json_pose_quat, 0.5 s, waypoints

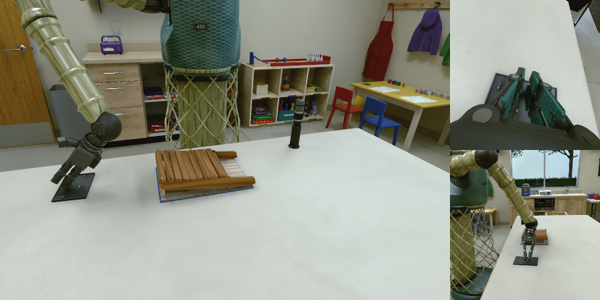R 698 -441 43, 6 -68 -73, -99 -12 3, 12. Base. Camera 1463 5 517, -89 8 -45, 8 100 2
{"arm": {"position": [0.698, -0.441, 0.043], "rotation": [0.254, 0.697, -0.615, 0.268], "gripper": 0.012}, "base": [0.000, 0.000, 0.000]}

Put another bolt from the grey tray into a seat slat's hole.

{"arm": {"position": [0.699, -0.436, 0.034], "rotation": [0.299, 0.673, -0.595, 0.321]}}
